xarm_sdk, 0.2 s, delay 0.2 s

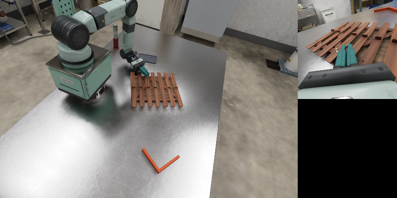R 281 265 41, 89 -40 -20, -41 -91 0, 6. Camera 527 -560 773, -16 64 -75, 92 37 12
arm.set_servo_cartesian([281.3, 265.4, 41.4, 180.0, -78.6, -24.1])
arm.set_gripper_position(54)

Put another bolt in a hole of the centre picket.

arm.set_servo_cartesian([282.1, 266.7, 39.0, 180.2, -78.6, -24.2])
arm.set_gripper_position(0)
